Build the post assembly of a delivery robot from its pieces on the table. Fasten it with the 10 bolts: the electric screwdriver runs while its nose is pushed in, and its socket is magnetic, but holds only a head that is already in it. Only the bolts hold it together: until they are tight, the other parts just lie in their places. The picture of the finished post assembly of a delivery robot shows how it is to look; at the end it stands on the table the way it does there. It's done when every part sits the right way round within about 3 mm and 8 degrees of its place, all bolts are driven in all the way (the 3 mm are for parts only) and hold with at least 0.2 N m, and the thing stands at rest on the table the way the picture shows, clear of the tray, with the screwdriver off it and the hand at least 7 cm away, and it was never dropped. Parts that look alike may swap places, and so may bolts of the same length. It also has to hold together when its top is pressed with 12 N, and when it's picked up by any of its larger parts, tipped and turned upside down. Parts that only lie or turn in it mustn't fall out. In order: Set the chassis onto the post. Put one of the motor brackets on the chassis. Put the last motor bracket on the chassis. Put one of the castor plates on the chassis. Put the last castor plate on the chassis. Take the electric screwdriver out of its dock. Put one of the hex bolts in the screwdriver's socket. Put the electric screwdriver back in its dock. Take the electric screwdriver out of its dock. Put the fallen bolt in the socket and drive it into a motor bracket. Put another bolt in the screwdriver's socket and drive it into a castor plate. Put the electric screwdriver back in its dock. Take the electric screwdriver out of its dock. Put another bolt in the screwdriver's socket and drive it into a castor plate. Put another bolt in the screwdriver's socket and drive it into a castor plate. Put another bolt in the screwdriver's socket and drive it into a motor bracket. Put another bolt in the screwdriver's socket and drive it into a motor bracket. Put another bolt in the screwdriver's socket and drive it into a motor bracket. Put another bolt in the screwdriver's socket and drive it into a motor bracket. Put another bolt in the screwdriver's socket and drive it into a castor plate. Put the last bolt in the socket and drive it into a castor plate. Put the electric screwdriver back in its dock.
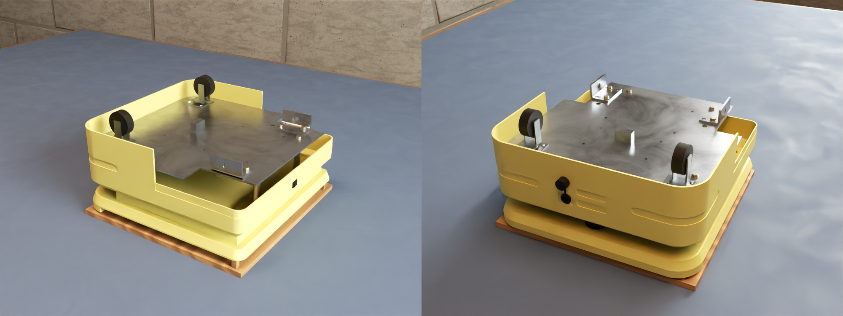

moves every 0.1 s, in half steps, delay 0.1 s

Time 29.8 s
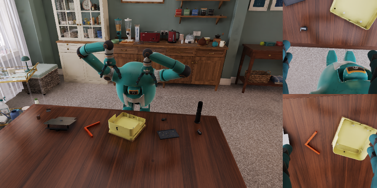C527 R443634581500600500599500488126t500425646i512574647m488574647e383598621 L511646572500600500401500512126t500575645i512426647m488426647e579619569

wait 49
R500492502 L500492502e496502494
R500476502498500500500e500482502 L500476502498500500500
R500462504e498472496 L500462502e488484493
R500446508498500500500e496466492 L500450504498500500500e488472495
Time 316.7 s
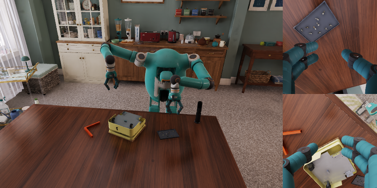C527 R444664593500600500583500556039t500471645i512528646m488527647e425599665 L562683533501596473588487455039t500529645i512472647m488472646e630645573

B492531500
B492529500
B493527500
B494525500
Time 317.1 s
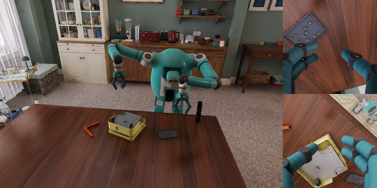C527 R458664595500600500583500556039t500471645i512528646m488527647e439599667 L577684535501596473588487455039t500529645i512472647m488472646e644645575

B495522500
B495519500
B496517500
B496514500
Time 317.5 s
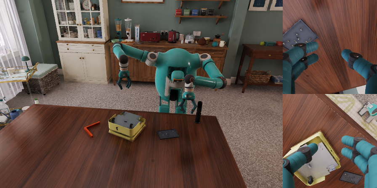C527 R468664596500600500583500556039t500471645i512528646m488527647e449599669 L587684536501596473588487455039t500529645i512472647m488472646e654645577

B497511500
B498507500
B499504500
hold
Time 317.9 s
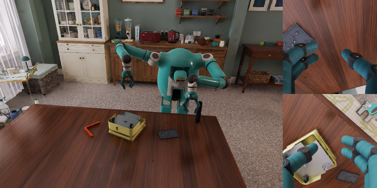C527 R473664597500600500583500556039t500471645i512528646m488527647e454599669 L592684537501596473588487455039t500529645i512472647m488472646e659645578

hold
hold
hold
hold
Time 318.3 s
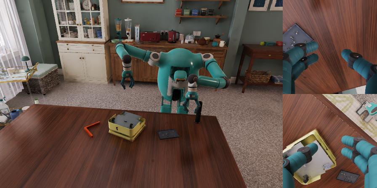C527 R473664597500600500583500556039t500471645i512528646m488527647e454599669 L592684537501596473588487455039t500529645i512472647m488472646e659645578

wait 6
E489494
E463480
E429462
E399447
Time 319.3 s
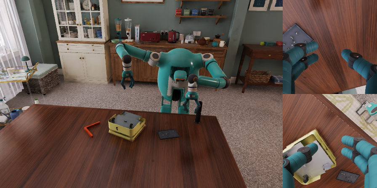C527 R473664597500600500583500556039t500471645i512528646m488527647e454599669 L592684537501596473588487455039t500529645i512472647m488472646e660645578

E384440
E387441
E408452
E441469
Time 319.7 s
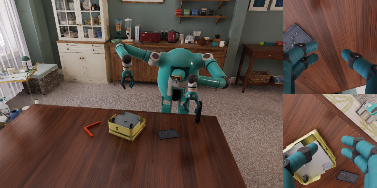C527 R473664597500600500583500556039t500471645i512528646m488527647e454599669 L592684537501596473588487455039t500529645i512472647m488472646e660645578

hold
hold
hold
hold
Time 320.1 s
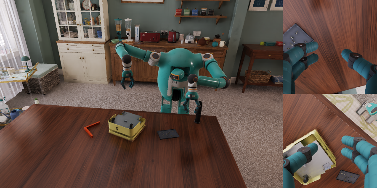C527 R473664597500600500583500556039t500471645i512528646m488527647e454599669 L592684537501596473588487455039t500529645i512472647m488472646e660645578

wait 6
E506502
E525510
E554523
E587537
E616549
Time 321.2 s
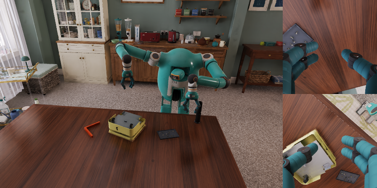C527 R473664597500600500583500556039t500471645i512528646m488527647e454599669 L592684537501596473588487455039t500529645i512472647m488472646e660645578

E636557
E645561
E643560
E629554
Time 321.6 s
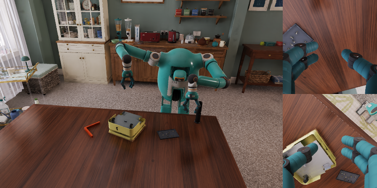C527 R473664597500600500583500556039t500471645i512528646m488527647e454599669 L592684537501596473588487455039t500529645i512472647m488472646e660645578

E605544
E573531
hold
hold
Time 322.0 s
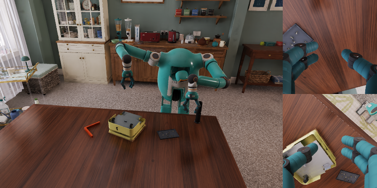C527 R473664597500600500583500556039t500471645i512528646m488527647e454599669 L592684537501596473588487455039t500529645i512472647m488472646e660645578

hold
hold
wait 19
Rt500498500i500503500m500503500
R512502497500496500500t500489500i500511500m500511500 L507498503
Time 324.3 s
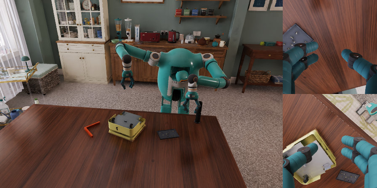C527 R473664597500600500583500556039t500471645i512528646m488527647e454599669 L592684537501596473588487455039t500529645i512472647m488472646e660645578

R529504493500490500500t500482500i500518500m500518500 L517496505500502500500e520488500
R556504488500480500500 L533492510503504499500e539476500
R580506483500474500500t500492500 L548490519504504500500
R590508479500470500500 L559490524507504499500e561488512
